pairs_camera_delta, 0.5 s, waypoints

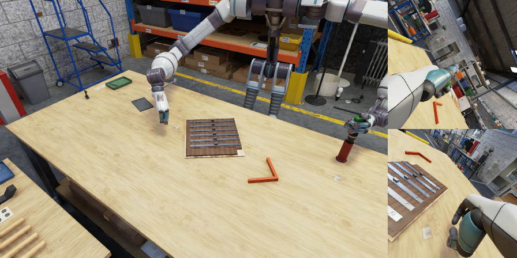R -157 -40 1363, 3 80 60, 14 59 -80, 0, tips 24 43 133, 27 74 135, 9 54 93. L 635 -42 1073, -99 -16 5, 14 -60 79, 0, tips 84 -117 98, 32 -68 108, 7 -64 101. Base. Camera 844, -3 -80 -60

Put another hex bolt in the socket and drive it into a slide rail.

R: position x=+0 y=-1 z=+0 grip=+1 thumb thumb_x=+0 thumb_y=+0 thumb_z=+1 index index_x=+0 index_y=+0 index_z=+0 middle middle_x=+0 middle_y=+0 middle_z=+0 | L: position x=-1 y=-57 z=-41 rotation rx=-0.2 ry=+0.2 rz=-0.4 thumb thumb_x=-1 thumb_y=-1 thumb_z=+0 index index_x=+0 index_y=+3 index_z=-2 middle middle_x=+0 middle_y=+1 middle_z=-3 | base forward=+0 left=+0 turn_left=+0.0
